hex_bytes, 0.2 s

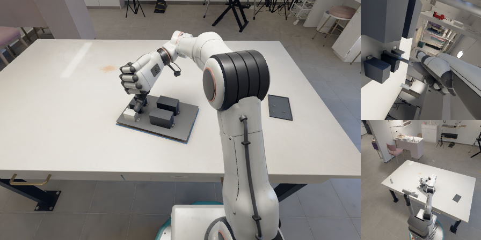R -238 434 529, -95 31 5, -4 4 -100, 0, tips 93 135 113, 30 46 97, 8 45 81, -16 45 74, -41 59 63. Base. Head 0 50. Camera 592, 0 77 64, 100 0 0

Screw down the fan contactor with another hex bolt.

7B18057E6800800800FFF800800800800800800800800800800800800800800800800800800800800
